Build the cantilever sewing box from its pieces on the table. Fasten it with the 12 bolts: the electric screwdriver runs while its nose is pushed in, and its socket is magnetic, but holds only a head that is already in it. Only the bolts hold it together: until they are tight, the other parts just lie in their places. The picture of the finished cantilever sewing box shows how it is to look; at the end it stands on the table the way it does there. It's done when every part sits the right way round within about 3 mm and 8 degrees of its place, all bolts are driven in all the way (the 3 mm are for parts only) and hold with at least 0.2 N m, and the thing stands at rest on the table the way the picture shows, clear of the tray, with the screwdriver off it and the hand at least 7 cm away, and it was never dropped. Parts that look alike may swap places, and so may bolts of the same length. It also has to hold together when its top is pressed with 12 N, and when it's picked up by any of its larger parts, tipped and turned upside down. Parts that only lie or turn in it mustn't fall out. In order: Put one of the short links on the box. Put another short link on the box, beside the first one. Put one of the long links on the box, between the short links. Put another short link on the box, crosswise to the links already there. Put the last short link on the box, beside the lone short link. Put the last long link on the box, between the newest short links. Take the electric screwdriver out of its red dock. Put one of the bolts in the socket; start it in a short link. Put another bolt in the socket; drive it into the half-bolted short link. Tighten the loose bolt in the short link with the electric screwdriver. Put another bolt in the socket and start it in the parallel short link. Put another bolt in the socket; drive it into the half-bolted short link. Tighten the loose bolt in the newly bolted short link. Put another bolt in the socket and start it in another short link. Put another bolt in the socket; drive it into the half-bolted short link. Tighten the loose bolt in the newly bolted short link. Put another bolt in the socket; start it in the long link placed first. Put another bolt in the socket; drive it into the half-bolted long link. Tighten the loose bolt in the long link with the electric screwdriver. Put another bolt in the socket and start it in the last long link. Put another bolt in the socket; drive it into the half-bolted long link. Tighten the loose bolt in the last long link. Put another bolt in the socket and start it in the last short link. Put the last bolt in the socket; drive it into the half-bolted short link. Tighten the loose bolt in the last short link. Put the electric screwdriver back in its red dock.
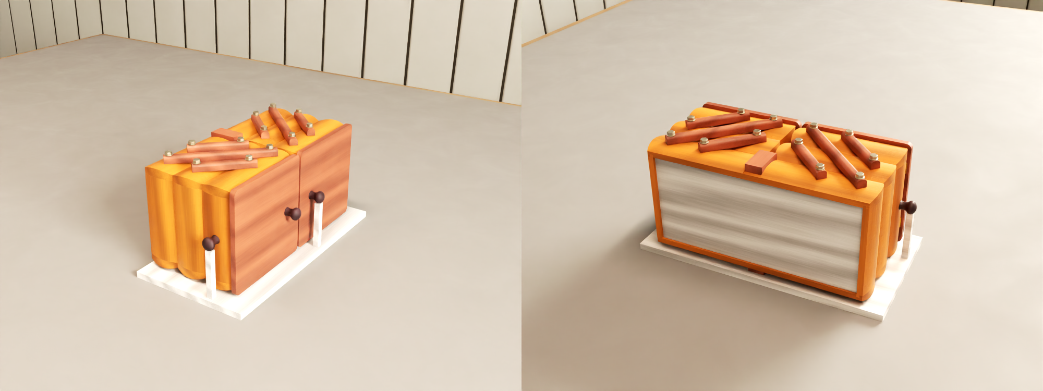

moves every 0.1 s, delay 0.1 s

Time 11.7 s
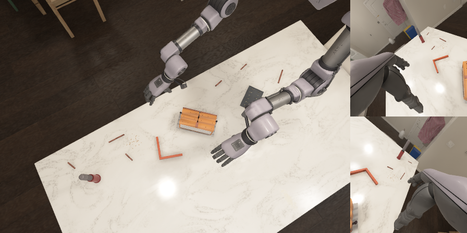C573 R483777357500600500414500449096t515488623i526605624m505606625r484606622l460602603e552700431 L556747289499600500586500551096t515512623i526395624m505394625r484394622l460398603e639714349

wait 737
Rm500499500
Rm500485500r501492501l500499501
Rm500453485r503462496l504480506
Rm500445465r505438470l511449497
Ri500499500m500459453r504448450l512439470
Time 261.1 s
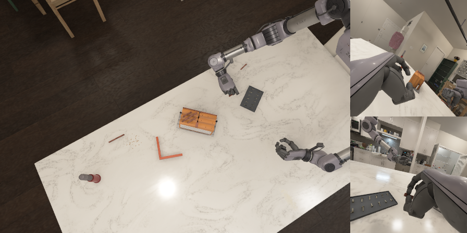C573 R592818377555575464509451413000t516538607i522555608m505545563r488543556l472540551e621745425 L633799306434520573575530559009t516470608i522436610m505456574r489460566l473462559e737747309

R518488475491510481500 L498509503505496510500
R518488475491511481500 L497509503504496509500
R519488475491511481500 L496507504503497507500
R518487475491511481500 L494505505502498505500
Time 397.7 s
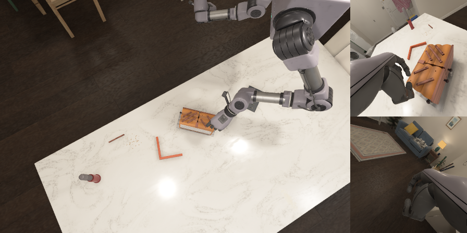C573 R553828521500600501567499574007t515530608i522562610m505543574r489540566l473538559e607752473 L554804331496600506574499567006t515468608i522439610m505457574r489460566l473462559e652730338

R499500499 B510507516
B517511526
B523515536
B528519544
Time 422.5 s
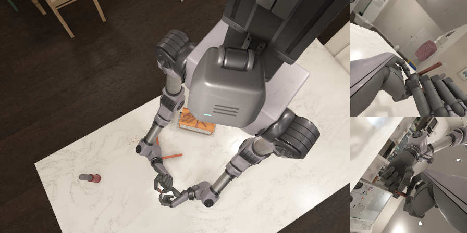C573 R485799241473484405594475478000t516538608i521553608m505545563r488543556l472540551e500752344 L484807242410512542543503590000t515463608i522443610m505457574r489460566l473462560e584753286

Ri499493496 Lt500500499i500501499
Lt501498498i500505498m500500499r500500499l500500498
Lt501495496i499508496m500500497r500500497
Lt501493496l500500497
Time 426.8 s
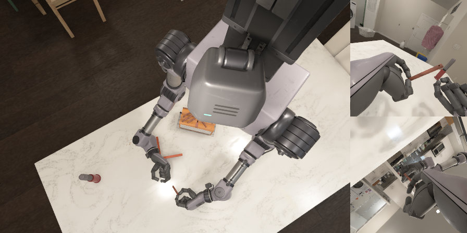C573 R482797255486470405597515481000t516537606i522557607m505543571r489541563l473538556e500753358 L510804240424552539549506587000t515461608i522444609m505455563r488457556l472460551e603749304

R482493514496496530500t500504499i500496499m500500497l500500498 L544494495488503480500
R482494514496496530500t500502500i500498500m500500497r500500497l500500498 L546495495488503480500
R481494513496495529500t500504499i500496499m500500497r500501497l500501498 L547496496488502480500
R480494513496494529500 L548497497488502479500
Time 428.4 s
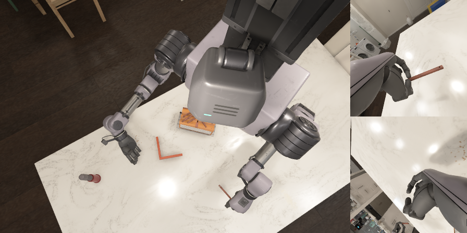C573 R456786278572501430481596482003t516534608i522560610m505543574r489540566l473538560e482747378 L571801234499600500562501578000t515461608i522445609m505455563r488457556l472460551e630734318

R484490512497487527500i500501500 L500500500
R484490512498487527500i500501500
R484491511499486527500t500499500
R485491510500486526500t500499500i500501500
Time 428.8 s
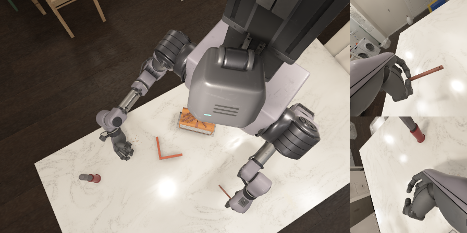C573 R451784283578526443453584473005t516532608i522561610m505543574r489540566l473538560e480745381 L571801234500600500562500578000t515461608i522445609m505455563r488457556l472460551e630734318

R486490511500486526500
R486490513500485526500t500499500i500501500
R487491513501485527500
R488491512502485526500
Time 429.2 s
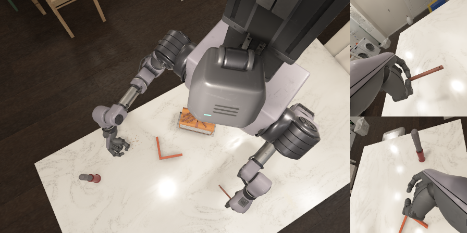C573 R444781289573555459432562461006t515531608i522562610m505543574r489540566l473538560e478744384 L571801234500600500562500578000t515461608i522445609m505455563r488457556l472460551e630734318

R489490512503485526500
R488490513503485526500
R487490512504485526500
R487491512505485526500
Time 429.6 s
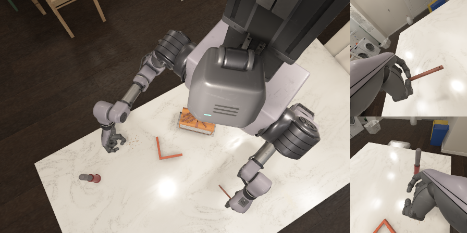C573 R437777296550584478423532445007t515531608i522562610m505543574r489540566l473538560e480744386 L571801234500600500562500578000t515461608i522445609m505455563r488457556l472460551e630734318

R488491512505485525500
R488491513506485525500
R489492512506487523500
R491493510506489521500
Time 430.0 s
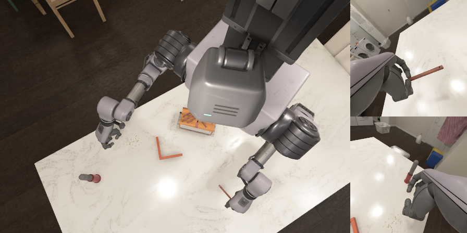C573 R431774302520598493429510430007t515531608i522562610m505543574r489540566l473538560e485744387 L571801234500600500562500578000t515461608i522445609m505455563r488457556l472460551e630734318

R494496507504491515500
R496498505503494510500
hold
hold
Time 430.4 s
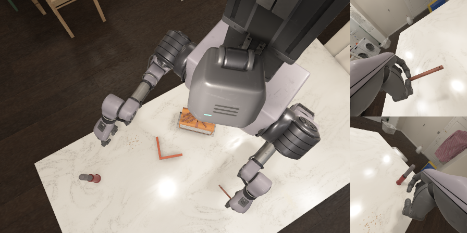C573 R427772305500600500437501423007t515531608i522562610m505543574r489540566l473538560e488745387 L571801234500600500562500578000t515461608i522445609m505455563r488457556l472460551e630734318

hold
hold
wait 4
B499499499
B494494498
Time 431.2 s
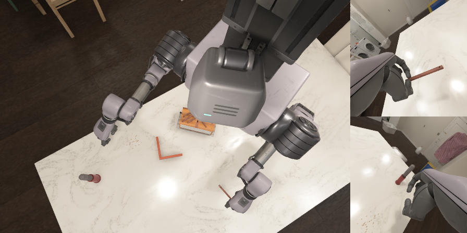C573 R427773305500600500436501423007t515531608i522562610m505543574r489540566l473538560e488745387 L571801234500600500562500578000t515461608i522445609m505455563r488457556l472460551e630734319

B487487495
B479479492
B471471489
B465465487
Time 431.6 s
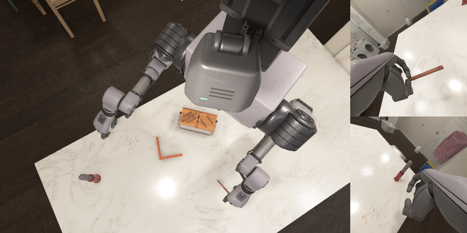C573 R426773315500600500435501424007t515531608i522562610m505543574r489540566l473538560e489745394 L568801242500600500564500577000t515461608i522445609m505455563r488457556l472460551e629734324

B460460485
B456457484
Lt503493497 B452453482
B451452482
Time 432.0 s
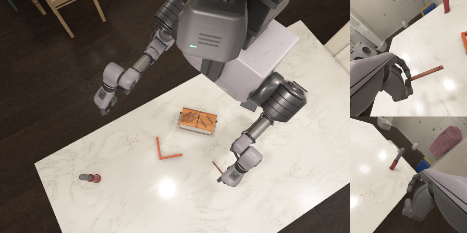C573 R424772345500600500432501427007t515531608i522562610m505543574r489540566l473538560e489745420 L562801266500600500567500574000t515461608i522445609m505455563r488457556l472460551e627734343

B450451481
B450451481
B451452481
B455455483
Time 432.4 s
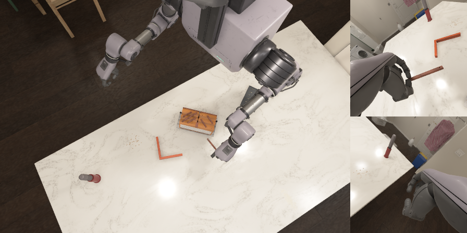C573 R423773386501600501427501431007t515531608i522562610m505543574r489540566l473538560e493745460 L556801299500600500571500570000t516461609i522445609m505455563r488457556l472460551e625734374

B458459485
Lt502492496 B463464486
B470470488
B477476491
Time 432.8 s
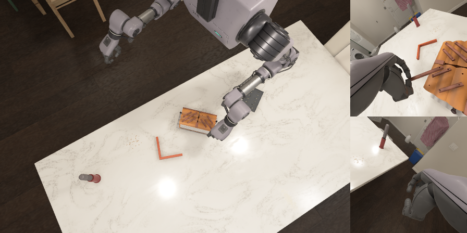C573 R423773411501600500425501434007t515531608i522562610m505543574r489540566l473538560e496745480 L553801318500600500574500567000t516461609i522445609m505455563r488457556l472460551e625734390

B484484494
B491492497
hold
hold
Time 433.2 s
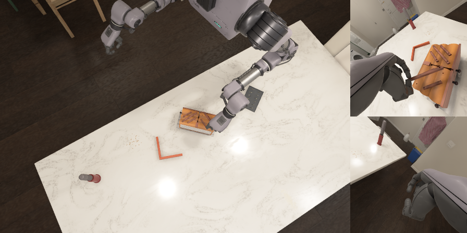C573 R424773421501600500424501435007t515531608i522562610m505543574r489540566l473538560e498745491 L553801327500600500575500566000t516461608i522445609m505455563r488457556l472460551e625734399

hold
hold
hold
hold
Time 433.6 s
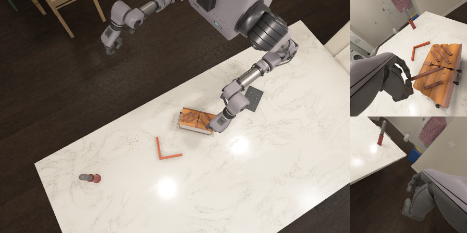C573 R424773421501600500424501435007t515531608i522562610m505543574r489540566l473538560e498745491 L552801326500600500575500566000t516461608i522445609m505455563r488457556l472460551e625734399

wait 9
L499501500
L498503500
L497507500
L497509500
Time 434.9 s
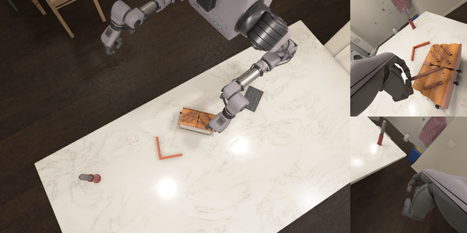C573 R424773421500600500424501435007t515531608i522562610m505543574r489540566l473538560e498745491 L552802326500600500575500566000t516461608i522445609m505455563r488457556l472460551e624734399

L498511500
L499510500
L500508500
L500505499
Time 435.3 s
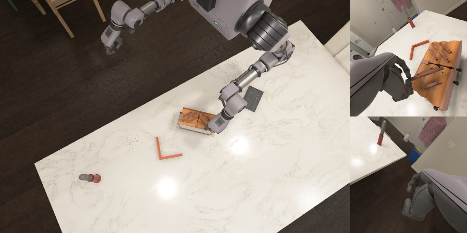C573 R424773421500600500424501435007t515531608i522562610m505543574r489540566l473538560e498745491 L551806326500600500575500566000t516461608i522445609m505455563r488457556l472460551e622735399

hold
hold
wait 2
Lt501492496
hold
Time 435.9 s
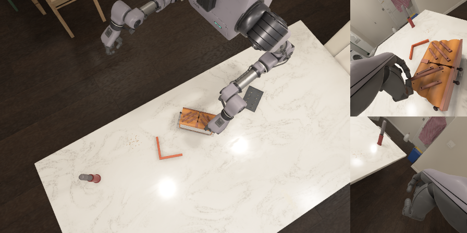C573 R424773421501600500424501435007t515531608i522562610m505543574r489540566l473538560e498745491 L551807326500600500575500566000t516461608i522445609m505455563r488457556l472460551e622736399

hold
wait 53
Li499507496
hold
hold
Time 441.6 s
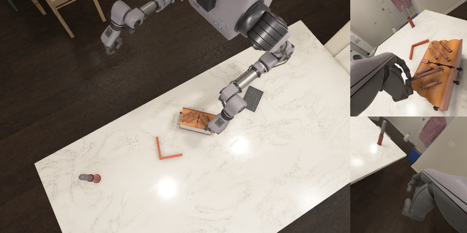C573 R424773421501600500424501435007t515531608i522562610m505543574r489540566l473538560e498745491 L551807326500600500575500566000t515461608i522445609m505455563r488457556l472460551e622736399

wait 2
L500501500
L500504500502499502500
L500507500505499503500
L500510500507499504500
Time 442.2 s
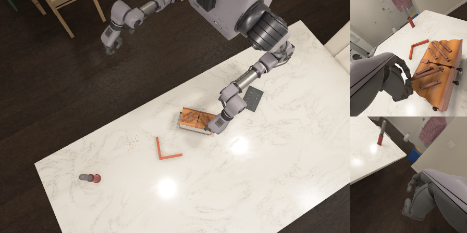C573 R424773421501600500424501435007t515531608i522562610m505543574r489540566l473538560e498745491 L551809326497600503574500567000t515461608i522445609m505455563r488457556l472460551e623736397

L499511500507499504500
L500510501
L500508501502500502500
L500506501
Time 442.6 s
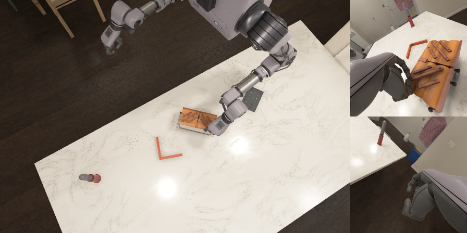C573 R424773421501600500424501435007t515531608i522562610m505543574r489540566l473538560e498745491 L551812327494599509574498567000t515461608i522445609m505455563r488457556l472460551e624736393

L500504500t501494497i499505497
L500502500t500498499i500502499
Lt500501500i500499500
L500501500
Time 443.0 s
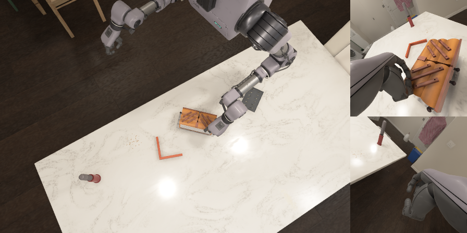C573 R424773421500600500424501435007t515531608i522562610m505543574r489540566l473538560e498745491 L551814327493599510574499567000t515461608i522445609m505455563r488457556l472460551e624736393

Lt500502500i500499500
Li500498500
Lt500504500i500497500
Lm500501502r500501502l500501502
Lm500501506r500501505l500501504
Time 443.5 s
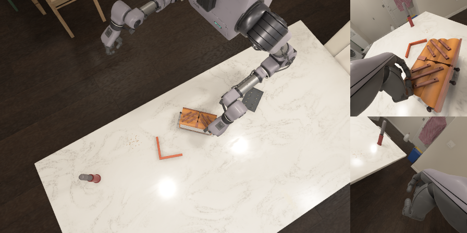C573 R424773421501600500424501435007t515531608i522562610m505543574r489540566l473538560e498745491 L551814327493599510574499567000t515464608i522442609m505455563r488457556l472460551e624737393

Lm500502507r500503506l501502505
Lm500501507r500502506l500501505
Lm500500505r500501505l500501504
L500499500i500499500m500499504r500500504l500500503
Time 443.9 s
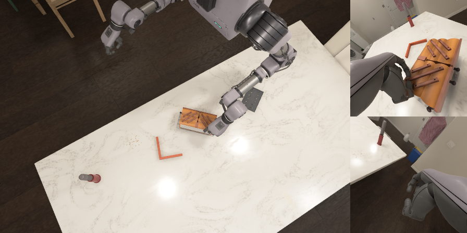C573 R424773421501600500424501435007t515531608i522562610m505543574r489540566l473538560e498745491 L551814327493599510574499567002t515466608i522441609m505457571r489460563l473462557e624737393

L500495500
L501491499t500501500i500498500
L502484497
L504479495t500502500
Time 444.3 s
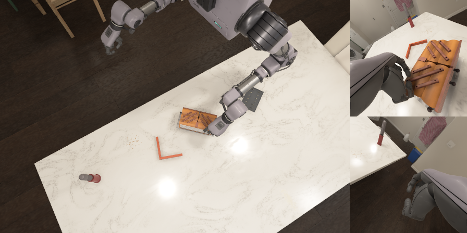C573 R424773421501600500424501435007t515531608i522562610m505543574r489540566l473538560e498745491 L551812327493599510574499567003t515467608i522440609m505456574r489460566l473462559e625736393

L504479495i500499500
L503484496
L501491498
hold
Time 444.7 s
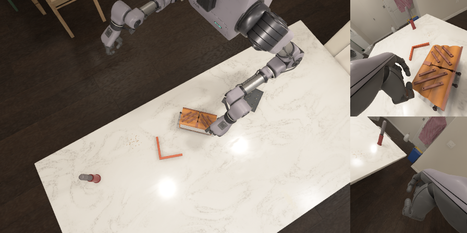C573 R424773421501600500424501435007t515531608i522562610m505543574r489540566l473538560e498745491 L552804325493599510574499567006t515468608i522438609m505456574r489460566l473462559e630733390

L500500500
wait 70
R499500499
R497500498499500502500
R494499497497500504500
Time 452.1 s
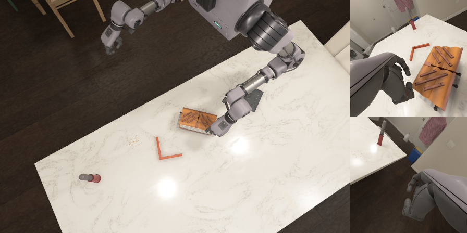C573 R423773421500600500424500435007t515531608i522562610m505543574r489540566l473538560e498745491 L552804325493599510574499567006t515468608i522438609m505456574r489460566l473462559e631733389

R491498495495500506500
R487497493494500508500
R485496491493500510500
R484494490492500511500
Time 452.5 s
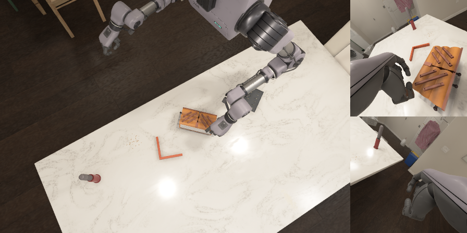C573 R419772418491599493425489435007t515531608i522562610m505543574r489540566l473538560e499745491 L552804325493599510574499567006t515468608i522438609m505456574r489460566l473462559e631733389

R482492490490500513500
R481490489489499516500
R483488489489498518500
R485486488488496519500
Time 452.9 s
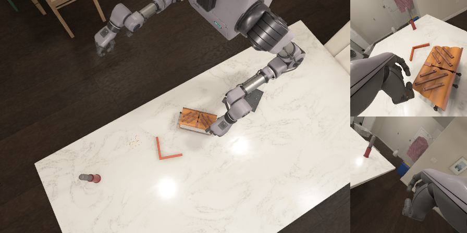C573 R410768413471594480430465438007t515531608i522562610m505543574r489540566l473538560e501745491 L552804325493599510574499567006t515468608i522438609m505456574r489460566l473462559e631733389

R488484488488495519500
R491481488488494520500
R496480488488493522500
R499478488489491524500
